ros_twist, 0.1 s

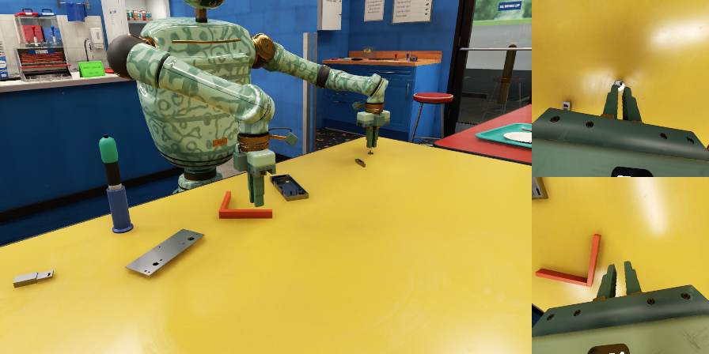R 605 -205 75, 0 0 -100, 97 -26 0, 16. L 448 475 38, 0 1 -100, 36 93 1, 9. Base. Camera 1205 -682 411, -72 61 -35, 65 76 -3

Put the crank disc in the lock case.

right_twist: {linear: {x: 0.000, y: 0.000, z: 0.000}, angular: {x: 0.00, y: 0.00, z: 0.00}}
right_gripper: {position: 0.016}
left_twist: {linear: {x: 0.003, y: -0.005, z: -0.019}, angular: {x: 0.00, y: 0.00, z: 0.00}}
left_gripper: {position: 0.010}
cmd_vel: {linear: {x: 0.000, y: 0.000}, angular: {z: 0.00}}
